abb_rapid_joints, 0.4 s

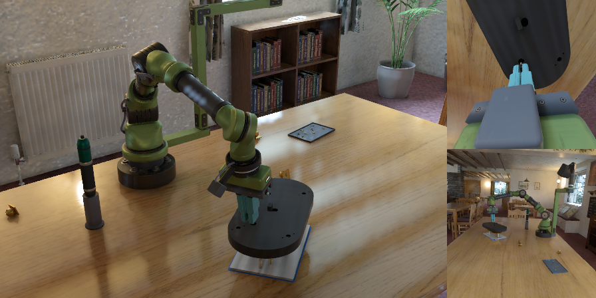R joints 21 48 27 63 -38 94 -143, 521 -24 131, -8 18 -98, 90 45 0, 6. Camera 1268 -612 718, -74 52 -42, 58 81 -2
MoveAbsJ [21.0,47.9,27.3,62.6,-37.8,94.1,-142.9], vmax, fine, tool0;
g_MoveTo 6.0;

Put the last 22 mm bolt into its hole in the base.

MoveAbsJ [20.9,48.3,27.4,63.3,-37.4,92.7,-142.1], vmax, fine, tool0;
g_MoveTo 0.0;
